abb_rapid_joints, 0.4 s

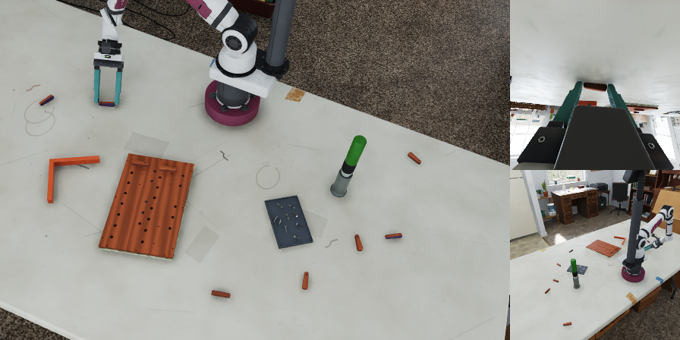R joints 90 56 102 36 65 8, 164 -342 15, 67 24 -71, -33 94 0, 49. Camera 1062 356 1255, -56 -13 -82, -37 92 11
MoveAbsJ [89.7,55.8,101.7,36.4,65.2,8.3], vmax, fine, tool0;
g_MoveTo 48.8;

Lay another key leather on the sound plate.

MoveAbsJ [89.6,56.1,101.6,36.5,64.9,8.4], vmax, fine, tool0;
g_MoveTo 36.0;
